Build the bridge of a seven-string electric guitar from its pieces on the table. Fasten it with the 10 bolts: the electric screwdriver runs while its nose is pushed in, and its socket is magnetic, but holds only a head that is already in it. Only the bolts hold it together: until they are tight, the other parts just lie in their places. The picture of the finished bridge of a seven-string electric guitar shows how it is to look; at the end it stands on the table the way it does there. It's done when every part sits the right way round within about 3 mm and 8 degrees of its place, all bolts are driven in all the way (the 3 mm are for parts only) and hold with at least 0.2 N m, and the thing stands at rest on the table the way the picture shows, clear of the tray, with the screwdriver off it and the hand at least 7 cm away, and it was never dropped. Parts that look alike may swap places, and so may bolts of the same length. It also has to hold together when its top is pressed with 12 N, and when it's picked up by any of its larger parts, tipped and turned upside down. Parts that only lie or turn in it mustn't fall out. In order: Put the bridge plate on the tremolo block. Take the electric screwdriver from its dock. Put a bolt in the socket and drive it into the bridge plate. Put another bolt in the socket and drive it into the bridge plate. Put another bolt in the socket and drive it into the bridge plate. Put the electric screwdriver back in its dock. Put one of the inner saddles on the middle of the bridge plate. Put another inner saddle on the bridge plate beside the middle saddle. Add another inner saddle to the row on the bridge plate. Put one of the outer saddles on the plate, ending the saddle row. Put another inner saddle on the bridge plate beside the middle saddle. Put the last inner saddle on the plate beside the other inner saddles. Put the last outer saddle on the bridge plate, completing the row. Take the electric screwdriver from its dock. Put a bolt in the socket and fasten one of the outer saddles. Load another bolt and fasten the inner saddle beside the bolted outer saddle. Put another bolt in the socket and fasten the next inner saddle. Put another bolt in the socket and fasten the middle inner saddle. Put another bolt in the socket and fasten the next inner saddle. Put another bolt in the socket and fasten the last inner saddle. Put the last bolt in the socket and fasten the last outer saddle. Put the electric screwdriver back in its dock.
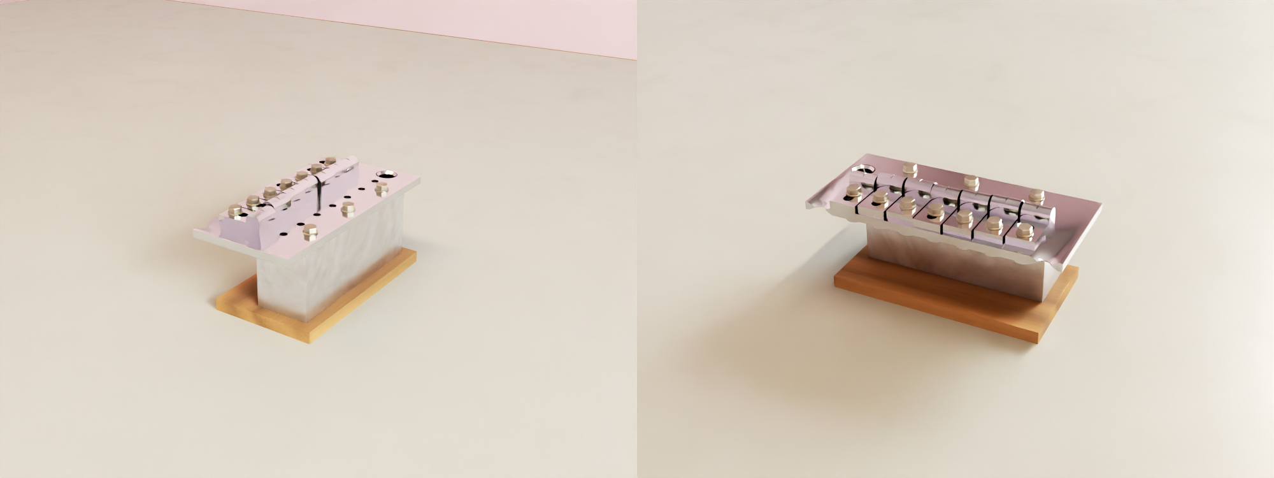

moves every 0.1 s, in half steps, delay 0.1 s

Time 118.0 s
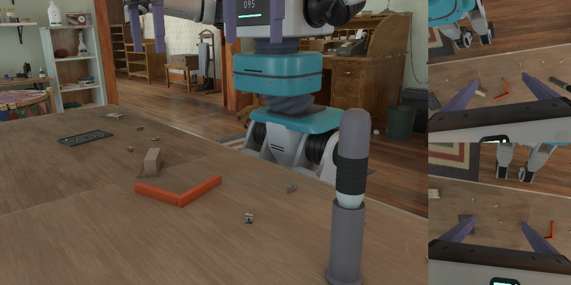C518 R455518507500600500557500418128e439478574 L521513442501600500557499418128e595446428

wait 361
B507500500
B521500500
B533500500
B537500499
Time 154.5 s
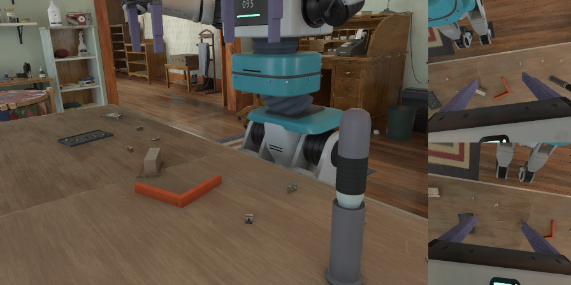C518 R453518505500600500558500418128e435478572 L519512440501600500557499418128e592446426

B529500499
B513500500
hold
hold
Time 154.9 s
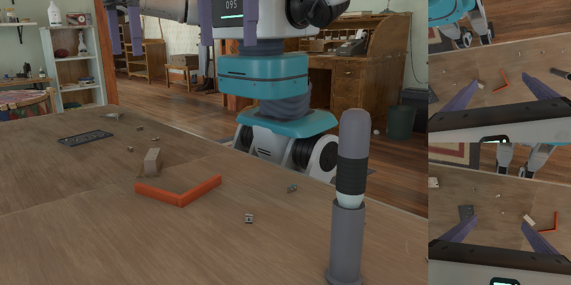C518 R442519497501600500557500418128e426478565 L508513432502600500557499418128e582446419

hold
hold
hold
hold
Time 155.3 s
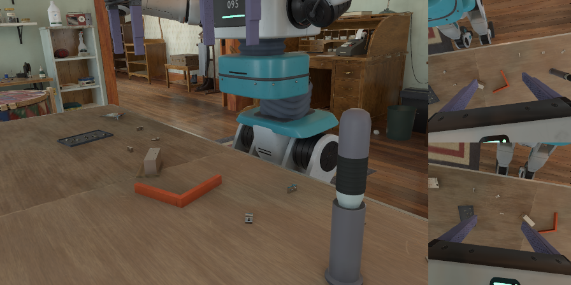C518 R443518498500600500557500418128e426478566 L509513433501600500557499418128e583446419

hold
hold
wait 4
R500500500500500500494
R499502506500506500500e500492510
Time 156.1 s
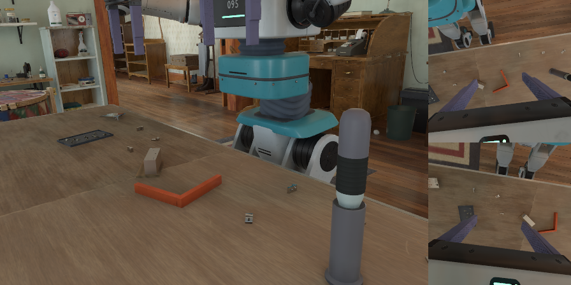C518 R443518498500600500557500418128e426478566 L509513433501600500557499418128e583446419

R495506513500516500488e500482524
R488512525500532500500e501476540
R485518535499546498493e501474555
R478524549499562496500
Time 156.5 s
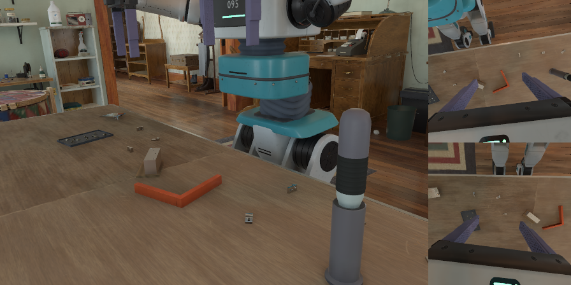C518 R441521503500600500537500407111e426474574 L509513433501600500557499418128e583446419

R473528560499576496494e500504575
R470534566501586497500
R470532566502590496494
R469532569502592496500
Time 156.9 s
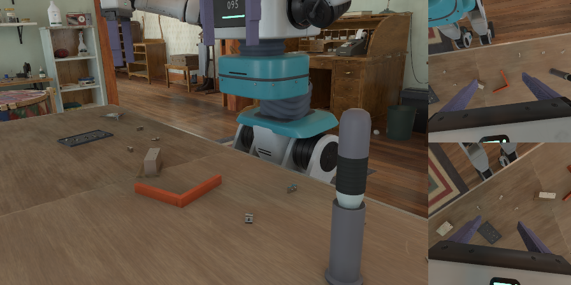C518 R436527516502600499484499401099e426475587 L509513433501600500557499418128e583446419

R466534571502594496495
R466536571502594496500e518518577
R466538571504592495494
R467538573504592495500
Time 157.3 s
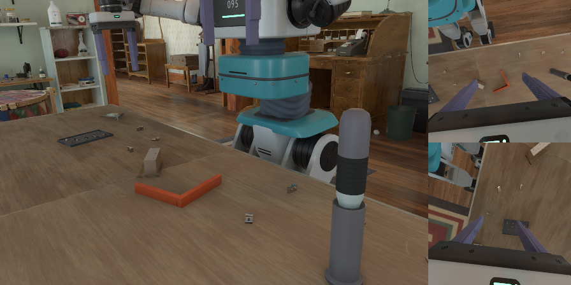C518 R428536533505600498418503443088e431481608 L509513433501600500557499418128e583446419

R470536573504592495494
R472532572507592496500
R468534570507592496495
R467532568506592494500
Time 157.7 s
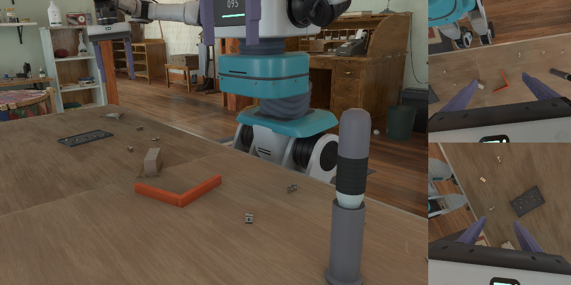C518 R422543548507600497401508511077e437487622 L509513433501600500557499418128e583446419

R467532568506592494500
R467532568507592496500
R468536570508592494500
R464536572508590494500
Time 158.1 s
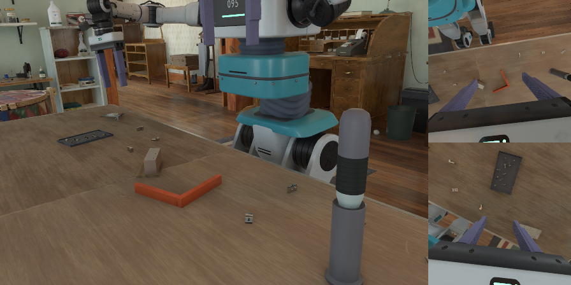C518 R414551563510599495432510573077e445490631 L509513433501600500557499418128e583446419

R464534575508590494500
R463534573510592493500
R466536571510592493500
R468540567510592493500
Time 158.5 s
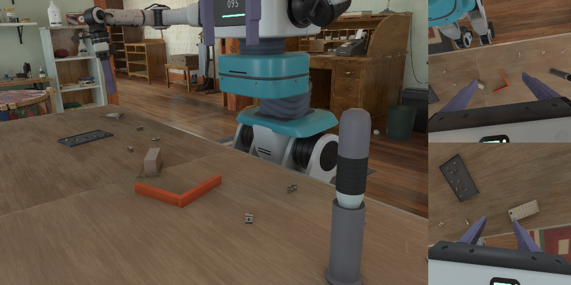C518 R407558577512599495487507599077e449492636 L509513433501600500557499418128e583446419

R469544565511590495500
R474548554511582495500
R480552542508570494500
R485546532507556496500
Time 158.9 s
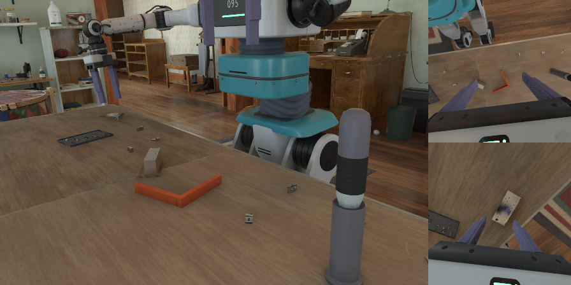C518 R400568590513599494550499586077e452493638 L509513433501600500557499418128e583446419

R490538524506542498500
R493528514504524499500
R497518507503510501500
R498508501500504500500
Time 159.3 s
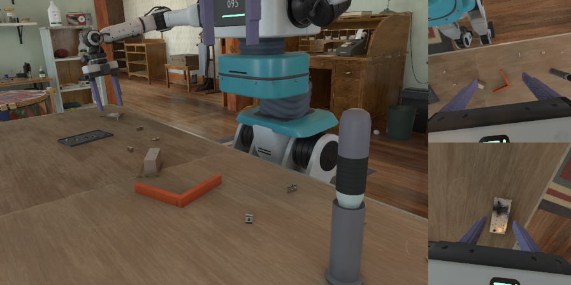C518 R398576594514599494572494569077e452494638 L509513433501600500557499418128e583446419

hold
hold
hold
hold
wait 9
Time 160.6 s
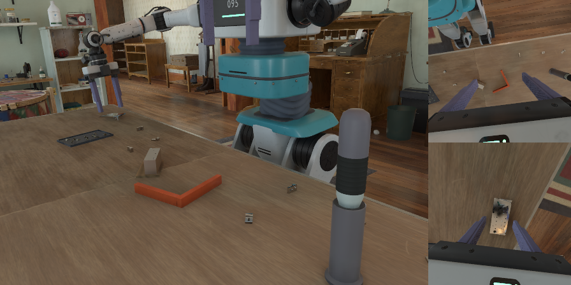C518 R398576594514599493572495569077e452494638 L509513433501600500557499418128e583446419

R501502502
R499510503501500502500
R499518503
R501526504
R499526506
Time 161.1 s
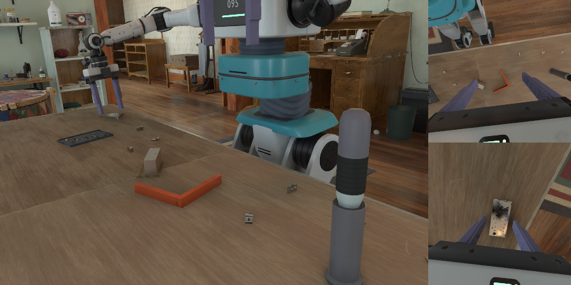C518 R398580595513599494572495569077e452494638 L509513433501600500557499418128e583446419

R498518501
R500510500
hold
hold
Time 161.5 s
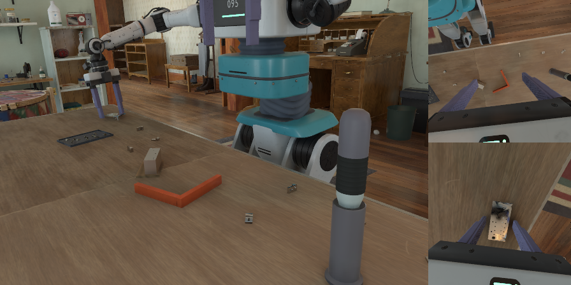C518 R398583596513599494572495569077e451494637 L509513433501600500557499418128e583446419

R500500500500500500460
R500500500500500500460
R500500500500500500460
R500500500500500500460
R500500500500500500490
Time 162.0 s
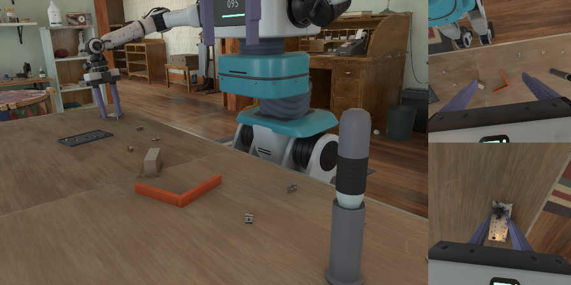C518 R398583596513599494572495569053e451494637 L509513433501600500557499418128e583446419

R500500500500500500490
R500500500501500502490
hold
hold
R500500500
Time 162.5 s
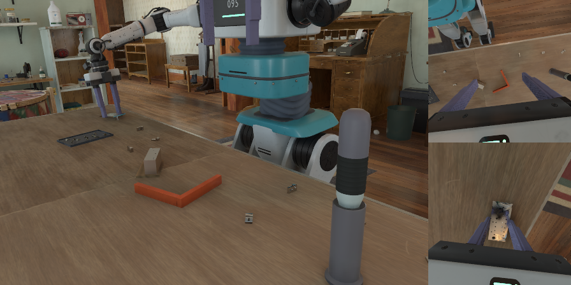C518 R398582596512599494572495569053e451494638 L509513433501600500557499418128e583446419

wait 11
R500496500
R500490500
R501478494500498500500
R505466487498494501500
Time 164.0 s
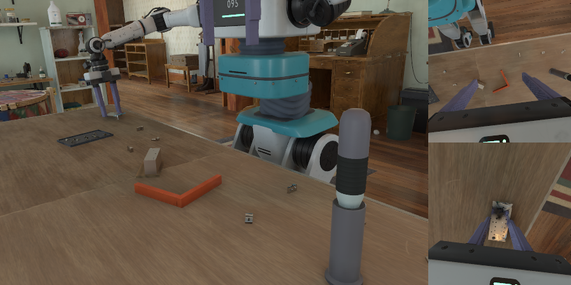C518 R398581596512599494572495569053e452494638 L509513433501600500557499418128e583446419

R509454477498486501500
R512446468498478501500
R518440452497470502500
R526440439497466502500
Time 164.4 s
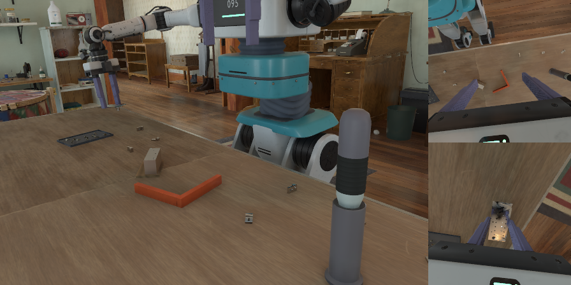C518 R400571590512599495563497578053e452493638 L509513433501600500557499418128e583446419

R531448428497462502500
R533462420495460503500
R534478412495458503500
R537488408495458503500
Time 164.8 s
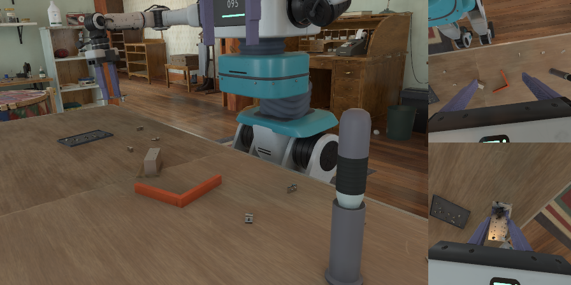C518 R408560571510599495533501594053e448493634 L509513433501600500557499418128e583446419

R537496405497458502500
R538498402495458503500e456494450
R539498404495458503500
R539498408496460505500
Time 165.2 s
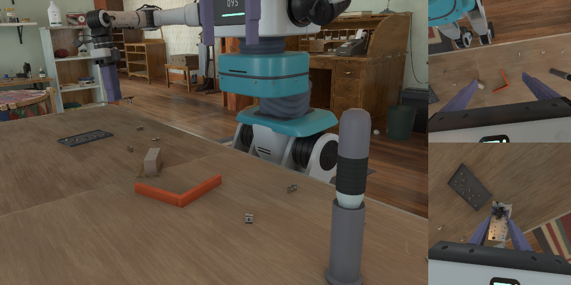C518 R417560549509600496501504600053e438492623 L509513433501600500557499418128e582445419

R536502410498460504500
R535502409497458502500e461496428
R537502408497458502500 Le501506502
R539500408496458505500e468498418
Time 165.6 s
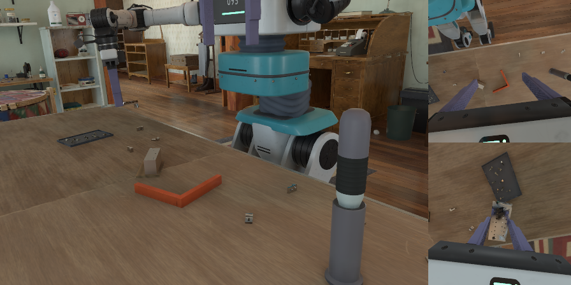C518 R424560532507600497474505596053e431493611 L509513433501600500557499418128e582444419

R539500408498458504500 Le501506502
R535500406497458502500e479494408
R540506405497458502500 Le501504502
R541502400498460504500e491498397
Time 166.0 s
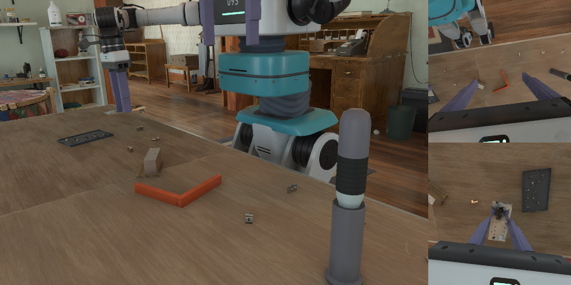C518 R433561512506600498444505583053e425493591 L509512433501600500557499418128e582445419

R542500402498460504500 Le501510502
R539494404498458504500e506492402
R540500410499458503500 Le501506502
R538498407497458502500e520494404
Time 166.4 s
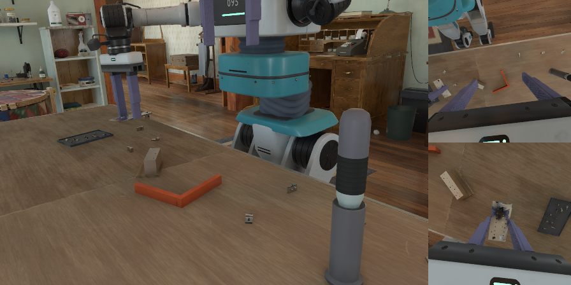C518 R443561488504600499418504558053e425493563 L509513433501600500557499418128e582445419

R541502407497458502500
R543496406498458504500
R542504409499458503500
R534508412499460503500
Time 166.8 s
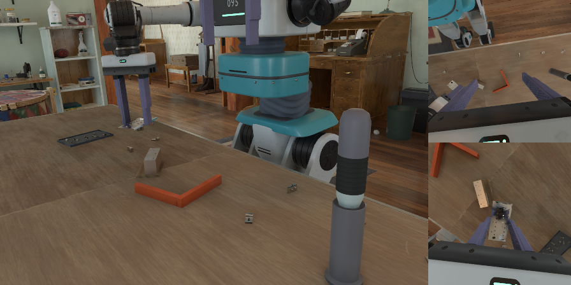C518 R452561468502600500404502528053e433492541 L509513433501600500557499418128e582445419

R528514423499464503500
R524518435497470502500
R519522453497478502500
R513524472498484501500
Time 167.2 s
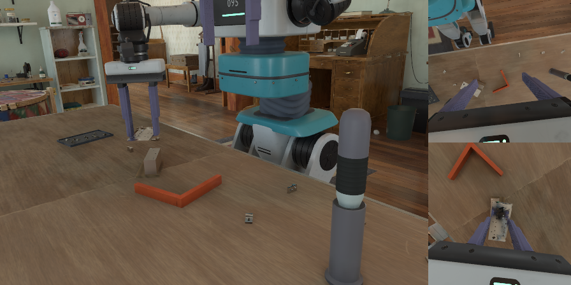C518 R458565455501600500400501507053e441494529 L509513433501600500557499418128e582445419

R507520486500490500500
R501514494
R500506500
hold
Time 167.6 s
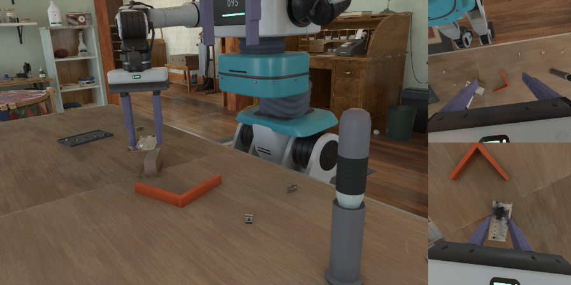C518 R459569452501600500400501501053e445496525 L509513433501600500557499418128e583445419

hold
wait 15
R502500499
R501502497
R501506497
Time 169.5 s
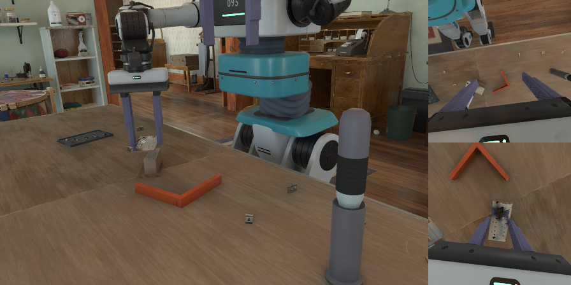C518 R459569452501600500400501501053e445496525 L509513433501600500557499418128e583445419

R501512497
R501516497
R501518497
R499514498
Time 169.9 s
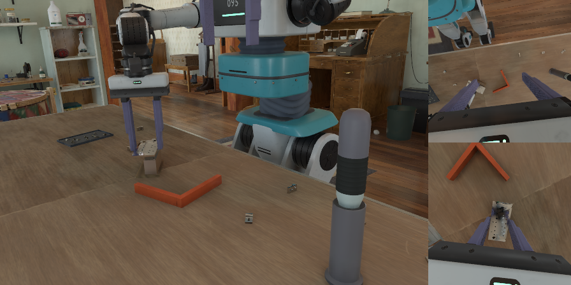C518 R459572451501600500400501501053e446498525 L509513433501600500557499418128e583445419

R499510498
hold
R500502500
R501500502
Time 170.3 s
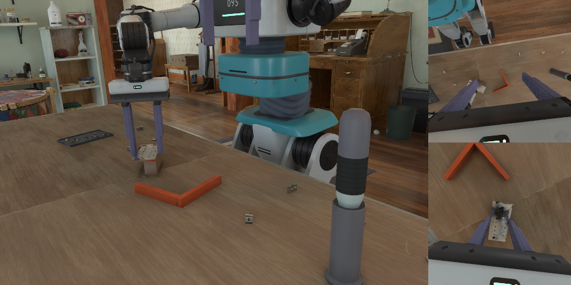C518 R459574451501600500400501501053e446499524 L509513433501600500557499418128e583445419

R503500501
R503500501
R501500504
R498500504
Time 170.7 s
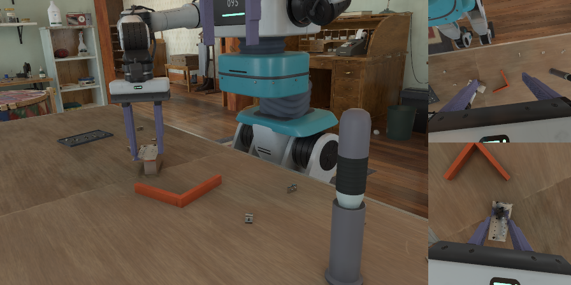C518 R459574451501600499400501501053e446499525 L509513433501600500557499418128e583445419

R497500502500500500500
R496500498
R496500498
R498502497
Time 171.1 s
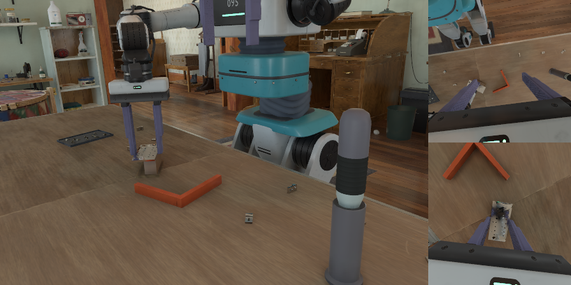C518 R459574451501600500400501501053e446499525 L509513433501600500557499418128e583445419

R501502494
R504502495
R506502498
R506502501
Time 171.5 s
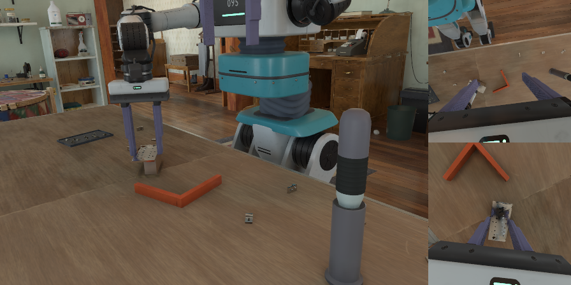C518 R459574450501600499400501501053e446499524 L509513433501600500557499418128e583445419

R504500502
R504500502
R503500505
R502500503
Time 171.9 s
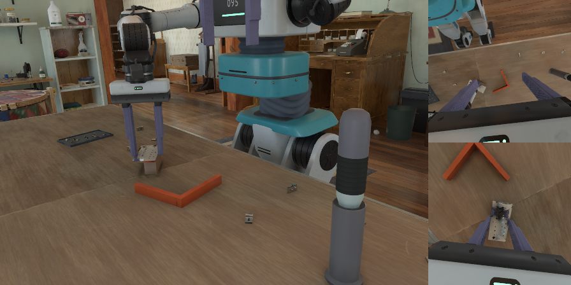C518 R459575451500600499400500501053e446499524 L509513433501600500557499418128e583445419

R501502502
hold
hold
R501502502
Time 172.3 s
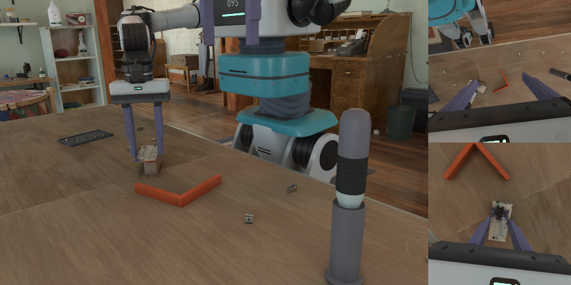C518 R459575451500600499400500501053e446499524 L509513433501600500557499418128e583445419

hold
hold
hold
hold
hold
hold
hold
hold
hold
hold
hold
hold
hold
hold
hold
R501502502499498498500
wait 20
R500502500499498498514
R500502500499498498511
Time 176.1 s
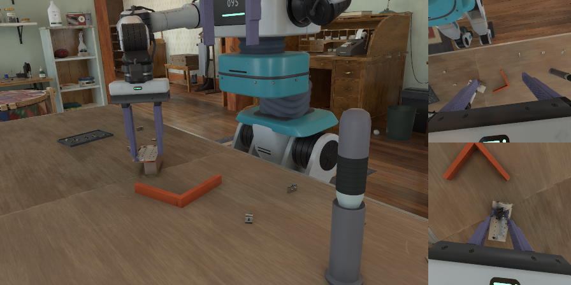C518 R459575451501600499400501501053e446499525 L509513433501600500557499418128e583445419

hold
hold
hold
hold
hold
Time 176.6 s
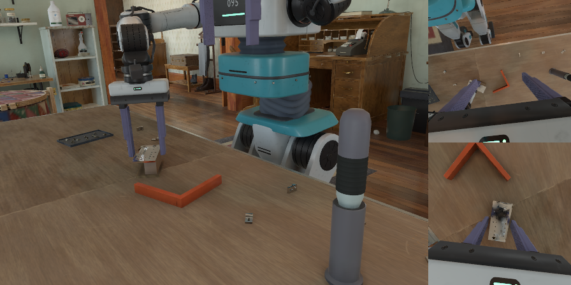C518 R459575451502600499400502500064e445500525 L509513433501600500557499418128e583445419

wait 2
R498494501
R497488499
R499480498
R500476500
R501476502
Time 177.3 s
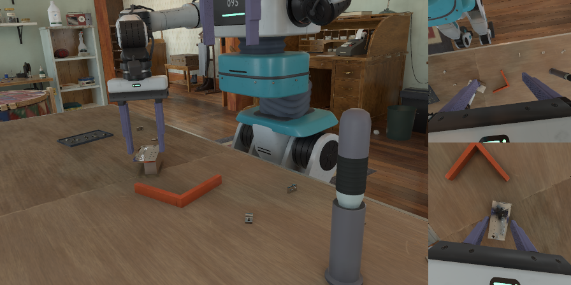C518 R459572451502600498400502500064e445498525 L509513433501600500557499418128e583445419

R501480502
hold
R500496500
hold
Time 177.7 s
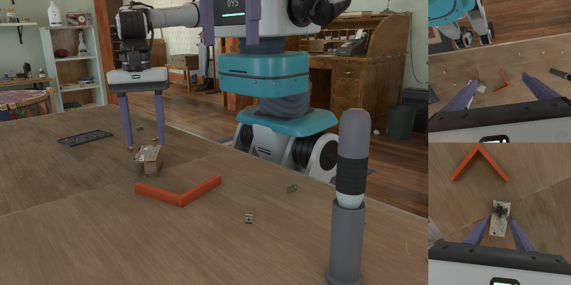C518 R459568451502600499400502500064e445496525 L509513433501600500557499418128e583445419

hold
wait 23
L501500494
L505498487498496501500
L510496479497494502500
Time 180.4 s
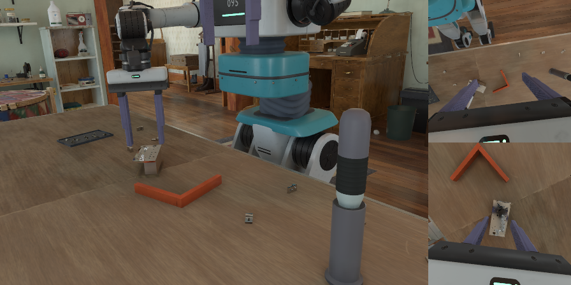C518 R459568451502600499400502500064e445496525 L509513432501600500558499418128e583446419

L514494471497492502500e523502506
L516494463497490502500e528502510
R500500500 L520494455496488505500e534504508
L528494449496486505500e541506506
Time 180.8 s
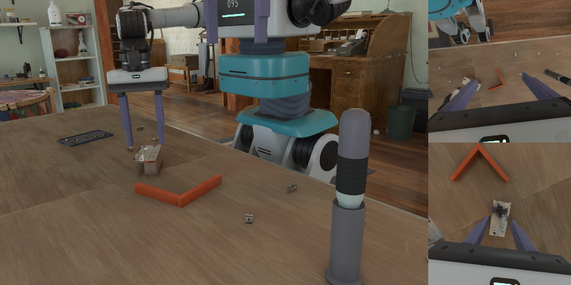C518 R459568451502600499400502500064e445496525 L512512425499600497563499422128e590447420

L533496446496484505500e544508509
L538498443496484505500e546514510
L542500440496484505500e547518509
L546504440496482505500e549522508
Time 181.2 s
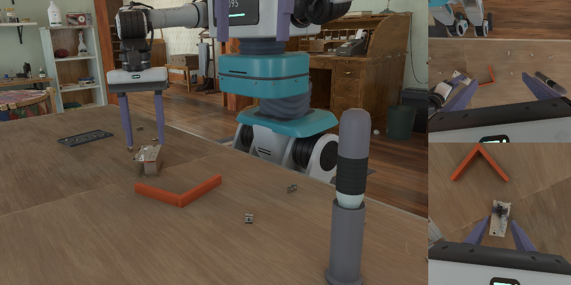C518 R459568451502600499400502500064e445497525 L519511414495600495571500429128e598449421

L550508442499482506500e549526508
L552516445501484504500e548532506
L550524449502486506500e545538506
L549530455503486505500e542544505
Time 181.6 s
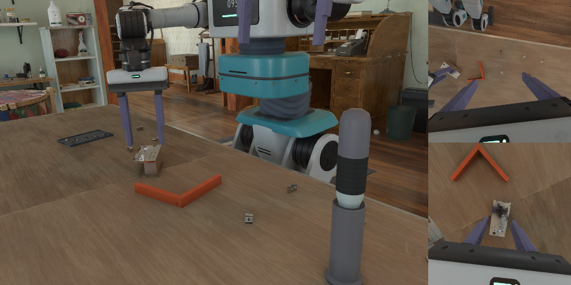C518 R459568451502600499400502500064e445496525 L529513402491599494579504439128e609456423

L545536460505488504500e537548501
L538544467507490503500
L531550474508494504500
L523554480507498503500e519556492
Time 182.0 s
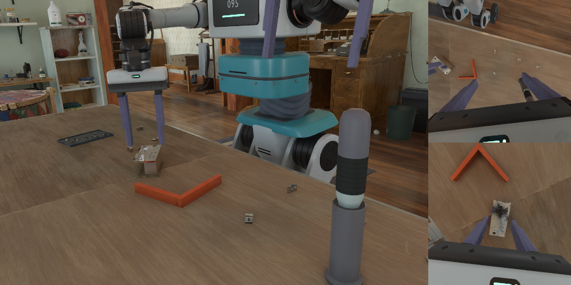C518 R459568451502600498400502500064e445496525 L539521393487599498584510447128e617467423

L513558487507500503500e508560487
L503560493508504502500e500558486
L495558496507508500500e493554483
L487556499506510498500e487550480
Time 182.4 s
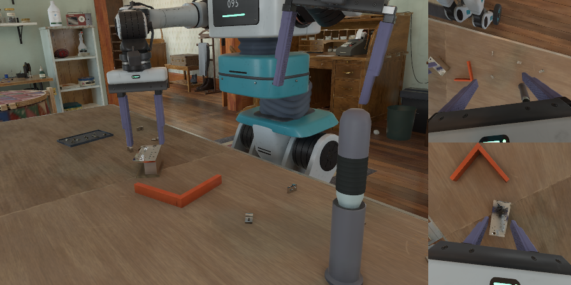C518 R459568451502600499400502500064e445497525 L542533389484599504583516447128e620479421

L479552502503512498500e479544480
L475550505502514496500
L473544506502514496500
L472536505499516496500e469522480
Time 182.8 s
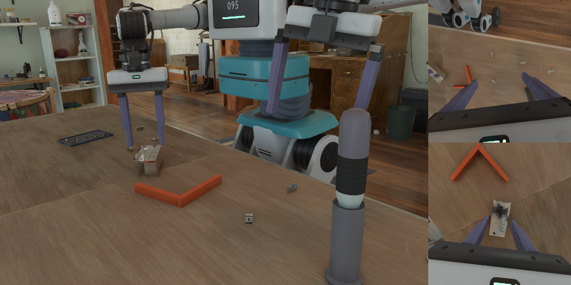C518 R459568451502600499400502500064e445497525 L538545390486599509578517440128e615489416

L472532505497516495500e468512481
L471528503494516494500e469508482
Re502506499 L472524502494516494500e469508482
L474516498494516494500e469502482
